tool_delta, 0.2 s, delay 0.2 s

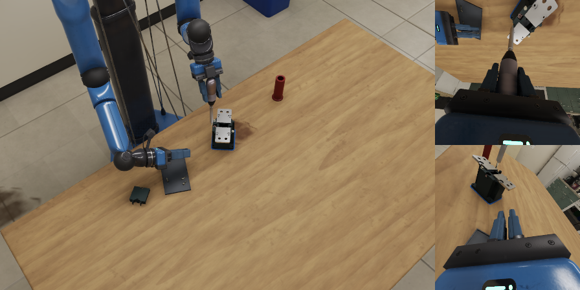R -122 1267 874, 90 29 33, 44 -64 -64, 11. L -25 1079 980, 18 88 -44, 92 1 39, 39. Base. Camera 1359, -1 81 58, 100 1 0

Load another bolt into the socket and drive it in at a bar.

R500491493517496441500 L543543487499501499462 B500500500
